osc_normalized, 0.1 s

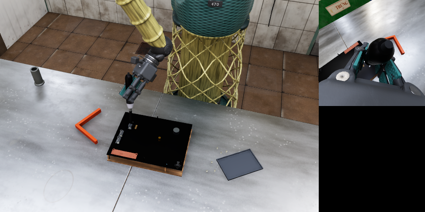R 580 -312 924, 65 -49 -58, -75 -51 -41, 29. Base. Camera 1410 -81 1762, -68 -9 -73, -13 99 0

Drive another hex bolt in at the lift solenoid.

[0.000, 0.000, 0.006, 0.002, -0.005, -0.001, 1.00, 0.000, 0.000, 0.000]
